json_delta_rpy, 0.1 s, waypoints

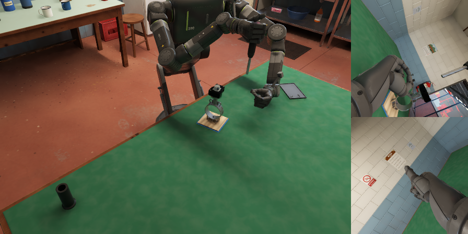R 610 87 458, 59 81 7, 80 -59 11, 0, tips 66 95 80, 22 39 69, 5 36 66, -11 35 65, -29 46 73. L 612 62 155, -8 -94 33, -100 8 1, 0, tips 18 -41 105, 19 -53 107, 7 -44 68, -10 -41 61, -21 -40 55. Base. Camera 1429 -578 835, -73 24 -64, 31 95 0

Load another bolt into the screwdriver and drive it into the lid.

{"right": {"position": {"x": -0.4, "y": -0.2, "z": 1.0}, "rotation": {"roll": 0.3, "pitch": -0.1, "yaw": -0.1}, "thumb": {"thumb_x": -2.4, "thumb_y": 0.8, "thumb_z": 0.2}, "index": {"index_x": 0.1, "index_y": 1.2, "index_z": -3.8}, "middle": {"middle_x": 0.1, "middle_y": 3.4, "middle_z": -4.3}, "ring": {"ring_x": -0.5, "ring_y": 2.6, "ring_z": -3.0}, "little": {"little_x": -0.1, "little_y": 0.5, "little_z": -0.2}}, "left": {"position": {"x": -2.6, "y": -3.7, "z": -3.6}, "rotation": {"roll": 0.7, "pitch": -0.5, "yaw": -0.6}, "thumb": {"thumb_x": 0.0, "thumb_y": -0.7, "thumb_z": -0.6}, "index": {"index_x": 0.0, "index_y": 0.6, "index_z": -0.4}, "middle": {"middle_x": 0.0, "middle_y": -0.1, "middle_z": 0.2}, "ring": {"ring_x": -0.1, "ring_y": 0.0, "ring_z": 0.0}, "little": {"little_x": -0.5, "little_y": 0.0, "little_z": -0.5}}, "base": {"forward": -0.3, "left": 0.8, "turn_left": -0.1}}
